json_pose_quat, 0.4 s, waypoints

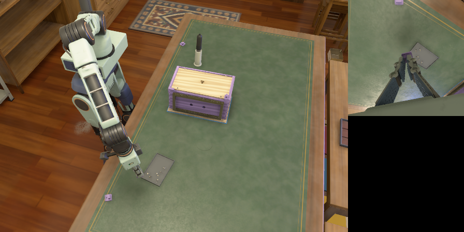R 412 -474 920, 15 11 -98, -66 75 -2, 7. Base. Camera 738 -1001 2000, -20 60 -77, 95 31 -1
{"arm": {"position": [0.412, -0.474, 0.920], "rotation": [0.089, -0.349, 0.932, 0.025], "gripper": 0.007}, "base": [0.000, 0.000, 0.000]}

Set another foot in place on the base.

{"arm": {"position": [0.403, -0.320, 0.967], "rotation": [0.083, -0.458, 0.884, 0.038], "gripper": 0.000}}
